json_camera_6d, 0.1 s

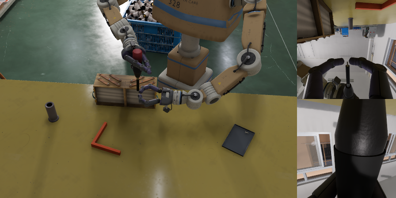R -31 -101 1049, 24 68 -70, 97 -17 17, 0, tips 0 24 142, 0 30 157. L -44 -22 1231, -99 -11 9, -14 69 -71, 10, tips 0 14 130, 0 -13 130. Base. Camera 1781, 1 -71 -70
{"right": {"position": [-0.031, -0.101, 1.049], "rotation": [0.009, 0.716, 0.698, 0.971, -0.173, 0.165], "gripper": 0.000, "thumb": [0.000, 0.024, 0.142], "index": [0.000, 0.030, 0.157]}, "left": {"position": [-0.044, -0.022, 1.231], "rotation": [-0.012, 0.712, 0.702, -0.138, 0.695, -0.706], "gripper": 0.010, "thumb": [0.000, 0.014, 0.130], "index": [0.000, -0.013, 0.130]}, "base": [0.000, 0.000, 0.000]}

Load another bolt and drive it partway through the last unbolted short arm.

{"right": {"position": [-0.030, -0.102, 1.052], "rotation": [0.008, 0.711, 0.703, 0.971, -0.173, 0.165], "gripper": 0.000, "thumb": [0.015, 0.057, 0.108], "index": [-0.015, -0.032, 0.134]}, "left": {"position": [-0.033, -0.023, 1.230], "rotation": [-0.003, 0.717, 0.697, -0.138, 0.690, -0.710], "gripper": 0.012, "thumb": [0.000, 0.014, 0.130], "index": [0.000, -0.014, 0.130]}, "base": [0.000, 0.000, 0.000]}
